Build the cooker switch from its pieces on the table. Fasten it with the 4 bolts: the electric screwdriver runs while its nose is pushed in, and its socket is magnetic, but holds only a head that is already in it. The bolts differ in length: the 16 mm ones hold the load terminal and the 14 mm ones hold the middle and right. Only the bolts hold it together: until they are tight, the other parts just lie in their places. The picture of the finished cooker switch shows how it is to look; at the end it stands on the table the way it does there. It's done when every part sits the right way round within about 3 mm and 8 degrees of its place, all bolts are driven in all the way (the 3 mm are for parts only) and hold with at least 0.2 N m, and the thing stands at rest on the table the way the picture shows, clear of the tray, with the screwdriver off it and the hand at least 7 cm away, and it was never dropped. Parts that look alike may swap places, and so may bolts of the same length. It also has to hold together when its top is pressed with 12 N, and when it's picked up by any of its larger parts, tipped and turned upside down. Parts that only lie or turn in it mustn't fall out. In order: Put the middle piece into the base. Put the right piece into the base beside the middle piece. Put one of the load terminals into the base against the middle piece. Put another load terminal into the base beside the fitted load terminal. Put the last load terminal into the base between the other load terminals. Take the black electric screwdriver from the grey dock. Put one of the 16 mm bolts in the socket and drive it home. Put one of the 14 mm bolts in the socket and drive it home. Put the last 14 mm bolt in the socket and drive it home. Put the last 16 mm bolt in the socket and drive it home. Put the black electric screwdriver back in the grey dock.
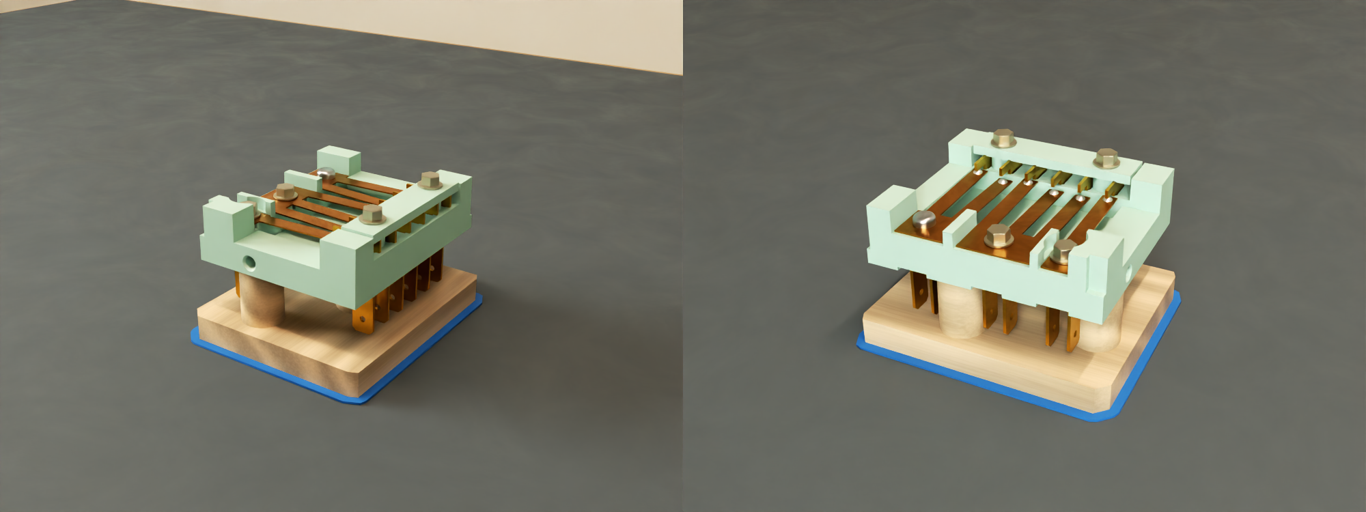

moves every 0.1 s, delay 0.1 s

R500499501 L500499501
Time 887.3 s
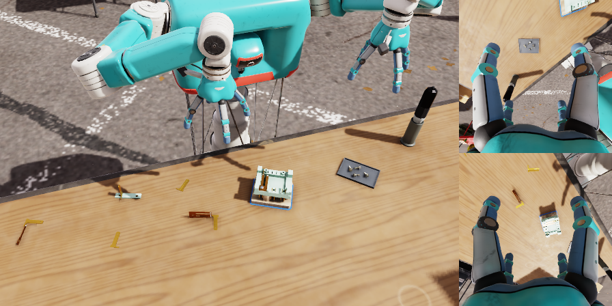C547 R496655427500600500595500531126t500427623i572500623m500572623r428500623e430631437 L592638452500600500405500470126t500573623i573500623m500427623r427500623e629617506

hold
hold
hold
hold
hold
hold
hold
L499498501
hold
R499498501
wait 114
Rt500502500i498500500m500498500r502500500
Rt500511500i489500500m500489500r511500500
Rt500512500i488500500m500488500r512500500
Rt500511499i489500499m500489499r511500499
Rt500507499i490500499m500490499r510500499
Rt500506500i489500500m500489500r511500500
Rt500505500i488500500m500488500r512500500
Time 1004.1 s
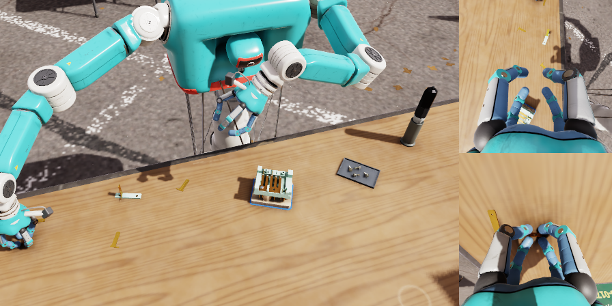C547 R369728389494600499439496420018t500484623i515500623m500516623r485500623e388660459 L500667435435573479428449548036t500525623i524500623m500475623r475500623e592655481

Ri495500500r505500500
Rt500505500i494500500m500495500r505500500
Rt500505500i494500500m500495500r506500500
R500497501t500505500i494500500m500495500r506500500
R499495501t500505500i494500500m500494500r506500500
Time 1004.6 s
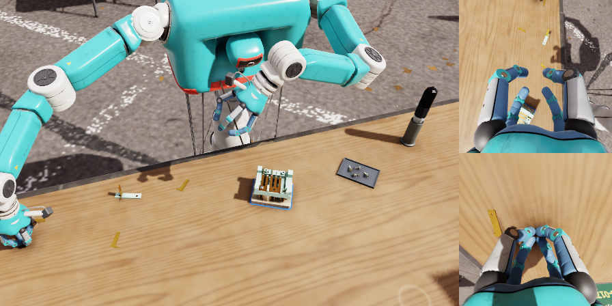C547 R369728389494600499439496420005t500491623i509500624m500510624r491500624e388659459 L500667435435573479428449548036t500525623i524500623m500475623r475500623e592655481

R499491501t500500499i498500499m500494500r501500499
R500486500t500506496i490500494m500491495r510500494
R501484500t500513492i481500487m500482488r520500487
R500484500t500519488i473500480m500475480r527500480
R500488501t500517489
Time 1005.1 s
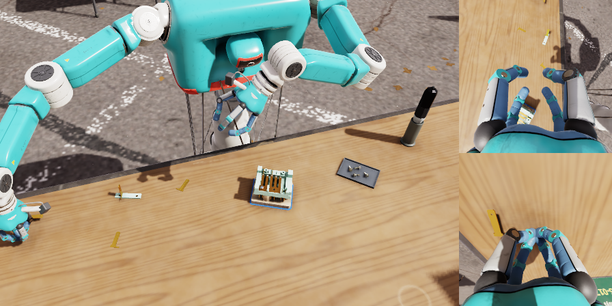C547 R369723389494600499440496420000t500494622i506500623m500506623r494500623e387657460 L500667435435573479428449548036t500525623i524500623m500475623r475500623e592655481

R500494501m500478482r524500482
Rt500515490
Ri476500482
hold
Rm500478483
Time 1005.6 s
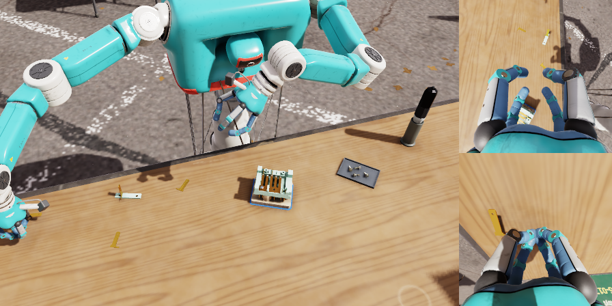C547 R369721389494600499439496420000t500495622i506500623m500505622r495500623e386656460 L500667435435573479428449548036t500525623i524500623m500475623r475500623e592655481

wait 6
Ri476499482
Ri476499482
Ri476499482r524499482
Ri476499482r524499482
Ri476499482r524499482
Ri476499482r524499482
Ri476499482r524499482
Rr524499482
Ri476499483r524499482
Ri476499483r524499482
Ri476499483r524499482
Ri476499482m501477482r524499482
Ri476499482m501477482r524499482
Ri476499482m501477482r524499482
Ri476499482m501477482r524499482
Ri476499482m501477482r524499482
Ri476499482m501477482r524499482
Ri476499482m501477482r524499482
Ri476499482m501477482r524499482
Ri476499482m501477482r524499482
Ri476499482m501477482r524499482
Ri476499482m501477482r524499482
Ri476499482m501477482r524499482
Ri476499483m501477482r524499482
R503497502500502500500i476499483m501477482r524499482 L499500501500498500500t500495500i495500500m500505500r504500500
R508496504501504499500i476498483m501477482r524499482 L497505502500493499500
R517494507503508498500i476498483m501477482r524499482 L495513504500486498500r504500500
R526493511505514498500i476498483m501477482r524499482 L492520507500479498500t500498499i495500498m500504498r504500499
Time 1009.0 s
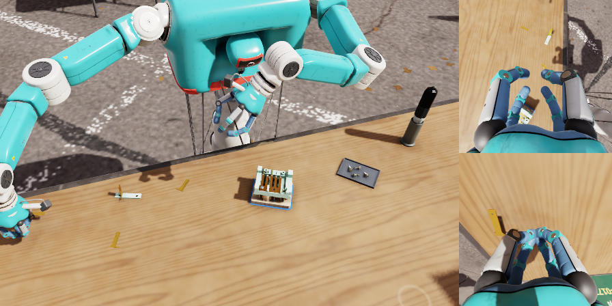C547 R372720390495600501436498423000t500495622i506500623m500505622r495500623e386655461 L499669435437573474424450542029t500521623i521500623m500479623r478500623e592655481

R534491514507519498500i476498483m501477482r524498482 L490528508499472499500t500494498i490500496m500509496r509500497
R540489515509522497500i476498482m501477482r524498482 L488535509498467499500t500500501i501500500m500501500r501500500e483520501
R544487515510524498500i476498482m501477482r524498482 L488534509497466501500t500501501i503500501r499500501
R546488515510524499500i476498483m501477482r524498482 L489529509495469503500i505500502m500496502
R548489516511525500500i476498483m501477482r524498482 L492523508495475503500
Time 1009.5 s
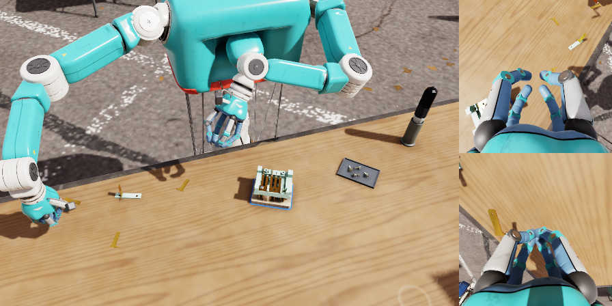C547 R390716397501599515414509450000t500495622i506500623m500505622r495500623e385653461 L495685438458573446413451502022t500518623i517500622m500483622r482500622e586663482

R548489517511525500500i476498483m501477482r524498482 L495515505497483502500
R547491517512524501500i476498483m501477482r524498482 L498507502498490501500
R546491516513523502500i476498482m501477482r524498482 L499502502
R547491516513523504500i476498482m501477482r524498482
R547490516513523505500i476498482m501477482r524498482
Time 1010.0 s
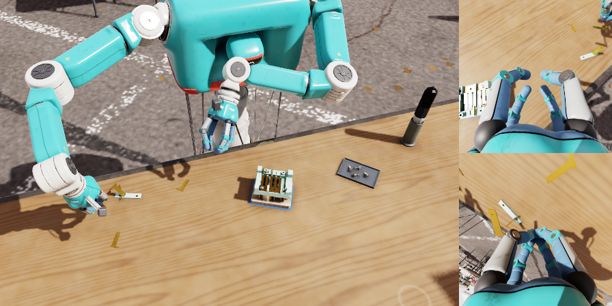C547 R419711407511593535401512499000t500495622i506500623m500505622r495500623e389655458 L492693440473569432417448480026t500519623i520500623m500481623r481500623e578669483

R548488517513523505500i476498483m502477482r524498482
R547488517514523506500i476498483m502477482r524498482e513498489
R547488517514522507500i476498483m502477482r524498482
R547489518514521507500i476498483m502477482r524498482
R547490519515521508500i476498482m502477482r524498482e517503490
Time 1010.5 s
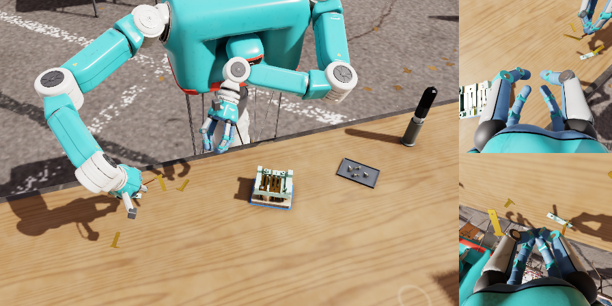C547 R446705417519583552409495541000t500495622i505500623m500505622r495500623e396656452 L492693440473569432417448480026t500519623i520500623m500480623r481500623e578669483

R546490518515521509500t501514490i476498482m502477482r524498482
R542489516514518509500t501514490i477498482m502477482r524498482
R537490515513515508500t501514490i477498483m502477482r524498482
R529491512511512507500t501514490i477498482m502477481r524498482
R519493509508509505500i477498483m502477482r524498482
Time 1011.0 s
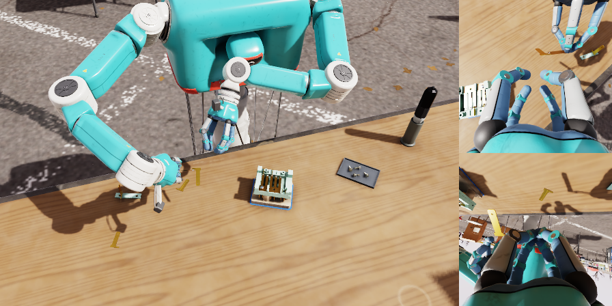C547 R469700426525572565430467563000t500495622i505500623m500505622r495500623e406658446 L492693440473569432417448480026t500519623i520500623m500480623r481500623e578669483

R510495505504505502500t501514491i477498483m502477482r524498482
R504497503t501514491i477498483m502477482r524498482
Rt501514491i477498483m502477482r524498482
Rt501514490i477498482m502477481r523498482
Rt501514490i477498482m502477481r523498482
Rt501514490i477498482m502477481r523498482
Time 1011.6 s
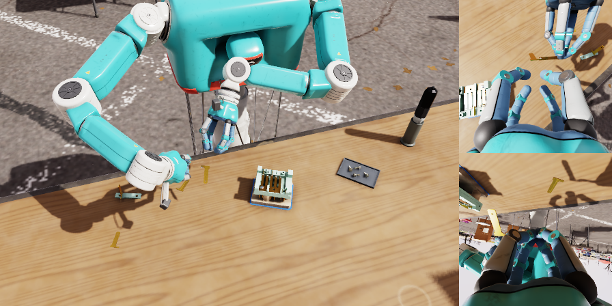C547 R473699428527569567435462566000t500495622i505500623m500505622r495500623e408659445 L492693440473569432417448480026t500519623i520500623m500480623r481500623e578669483

Rt501514491i477498483m502477482r523498483
Rt501514491i477498483m502477482r523498483
Rt501514491i477498483m502477482r523498483
Rt501514491i477498483m502477482r523498483
Ri477498483m502477482r523498483
Ri477498483m502477482r523498483
Rt501514490i477498482m502477481r523498482
Rt501514490i477497482m502477481r523498482
Ri477497483m502477482r523498483
Rt501514491i477497483m502477482r523498483
Rt501514491i477497483m502477482r523498483
Rt501514491i477497483m502477482r523498483
Rt501514491i477497483m502477482r523498483
Rt501514491i477497483m502477482r523498483
Rt501514491i477497483m502477482r523497483
Rt501514491i477497483m502477482r523497483
Rt501514491i477497483m502477482r523497483
Rt501514491i477497483m502477482r523497483
Ri477497483m502477482r523497483
Ri477497483m502477482r523497483
Ri477497483m502477482r523497483
Ri477497483m502477482r523497483
Rt501514491i477497483m502477482r523497483 L500498500
Rt501514491i477497483m502477482r523497483 L499498496
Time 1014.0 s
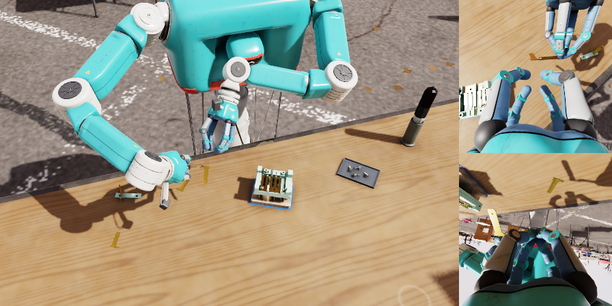C547 R473699428527569567435462566000t500495622i505500623m500505622r495500623e408659445 L492693440473569432417448480026t500519623i520500623m500480623r481500623e578669483

Rt501514491i477497483m502477482r523497483 L498498491
Rt501514491i477497483m502477482r523497483 L495500485
Rt501514491i477497483m502477482r523497483 L493503478500501500500
Rt501514491i477497483m502477482r523497483 L493505479
Rt501514491i477497483m502477482r523497483 L494507484
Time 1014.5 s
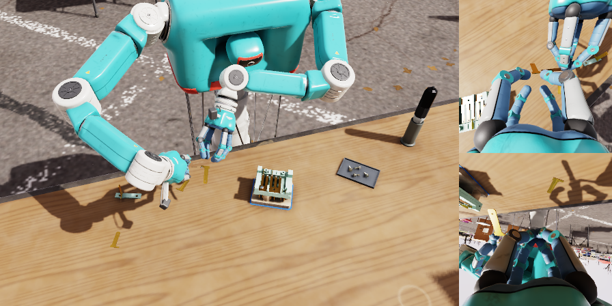C547 R473699428527569567435462566000t500495622i505500623m500505622r495500623e408659445 L490694431473569433417448481026t500519623i520500623m500480623r481500623e575668482

Rt501514491i477497483m502477482r523497483 L496506491
Rt501514490i477497483m502477482r523497483 L497503496
Rt501514490i477497483m503477482r523497483 L498500499
Rt501514490i477497483m503477482r523497483
Rt501514491i477497483m503477482r523497483
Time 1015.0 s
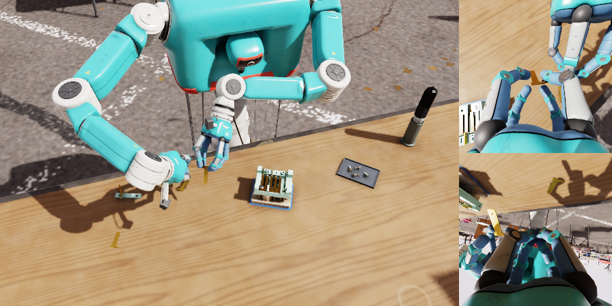C547 R473699428527569567435462566000t500495622i505500623m500505622r495500623e408659445 L488697427472569433417448481026t500519623i520500623m500480623r481500623e573668483

Rt501514491i477497483m503477482r523497483 Lt500495500i495500500m500504500r504500500
Rt501514491i477497483m503477482r523497483
Rt501514491i477497483m503477482r523497483 Lt500495500i495500500m500504500r505500500
Rt501514491i477497483m503477482r523497483 Lt500495500i495500500m500504500r505500500
Rt501514491i477497483m503477482r523497483 Lt500495500i495500500m500504500r505500500
Rt501514491i477497483m503477482r523497483 Lt500495500i495500500m500504500r505500500
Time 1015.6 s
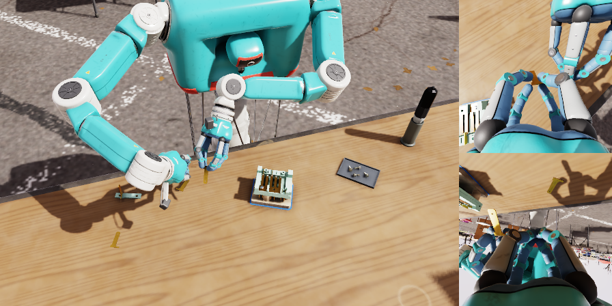C547 R473699428527569567435462566000t500495622i505500623m500505622r495500623e408659445 L489697427472569433417448481015t500513623i514500623m500485623r486500623e573668483

Rt501514490i477497483m503477482r523497483 Lt500495500i495500500m500505500r505500500
Rt501514490i477497483m503477482r523497483 Lt500495500i494500500m500505500r505500500
Rt501514491i477497483m503477482r523497483 Lt500495500i494500500m500505500r506500500
Rt501514491i477497483m503477482r523497483 Lt500499500i494500500m500505500r501500500
Rt501514491i477497483m503477482r523497483 Lt500497498i495500497m500503498r505500497
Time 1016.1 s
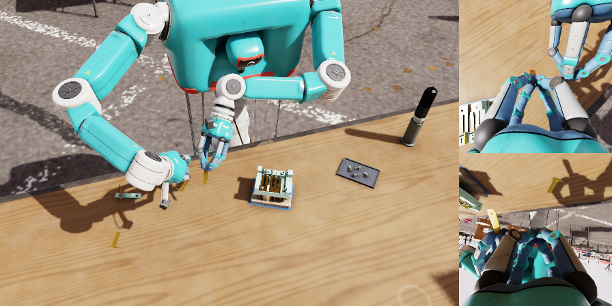C547 R473699428527569567435462566000t500495622i505500623m500505622r495500623e408659445 L489697427472569433417448481004t500507624i508500625m500490624r490500625e573668483

Rt501514490i477497482m503477481r522497483 Lt500487492i482500488m500516490r518500488
Rt501514490i477497482m503477481r522497483 Lt500479485i471500476m500527479r529500477
Rt501514491i477497483m503477482r523497483 Lt500476481i467500471m500531474r533500472
Rt501514491i477497483m503477482r523497483 Lt500478483i470500474
Rt501514491i477497483m503477482r523497483 Lr531500474
